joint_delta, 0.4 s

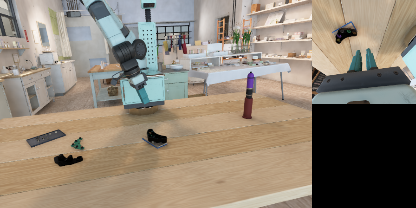R joints 51 43 48 129 -26 29 -88, 345 -29 166, -6 33 -94, -98 -20 0, 17. Camera 1149 -133 392, -94 18 -29, 20 98 -6

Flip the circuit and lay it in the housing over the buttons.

R618592483406469586361500
